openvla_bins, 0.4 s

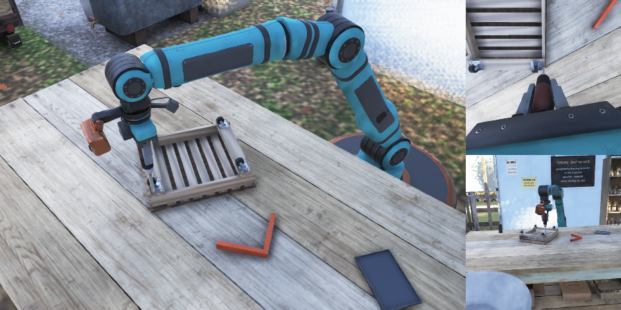R -217 0 1012, 2 73 68, 51 58 -64, 30. Base. Camera 889, -1 -73 -68

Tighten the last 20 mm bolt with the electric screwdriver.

128 129 129 128 128 128 0 128 128 128
